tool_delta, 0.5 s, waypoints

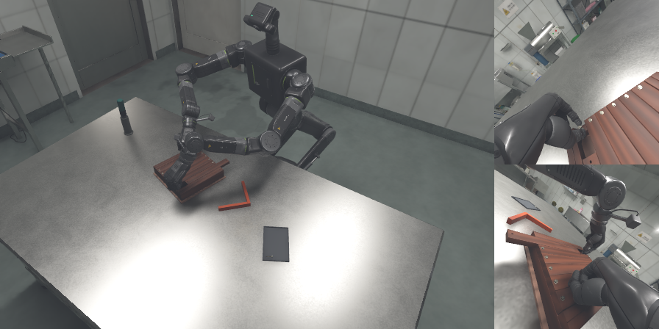R -253 1022 1148, -1 93 -36, -7 -36 -93, 0, tips 34 68 98, 21 43 63, 5 40 64, -10 38 59, -22 37 55. L -288 1005 943, 0 100 0, 75 0 66, 1, tips 16 -35 125, 16 -55 125, 7 -45 70, -10 -42 61, -22 -41 56. Base. Camera 1059, 0 68 73, 100 -1 0

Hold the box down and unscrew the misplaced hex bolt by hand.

R498491516502498500500t498489510i500499500m500500500r500500501l500500500 L500499501500500500499t489497500i510503499m500500500r500500499l500500500 B500500500
